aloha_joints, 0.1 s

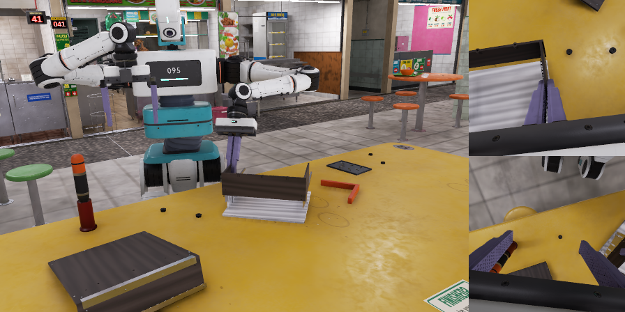R joints 97 32 -71 102 -79 110 -107, 422 -128 280, 0 0 -100, 0 100 0, 128. L joints 80 56 -90 124 -122 66 51, 485 165 116, 46 -20 -86, -39 -92 0, 4. Torso joints 329. Base. Camera 1604 45 500, -95 11 -29, 13 99 -4
[1.396, 0.978, -1.564, 2.169, -2.131, 1.156, 0.895, 0.03, 1.686, 0.564, -1.246, 1.786, -1.385, 1.925, -1.869, 1.00, 0.329, 0.000, 0.000, 0.000]

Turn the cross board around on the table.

[1.390, 0.904, -1.549, 2.136, -2.184, 1.257, 1.079, 0.00, 1.685, 0.564, -1.246, 1.787, -1.385, 1.924, -1.868, 1.00, 0.329, 0.000, 0.000, 0.000]
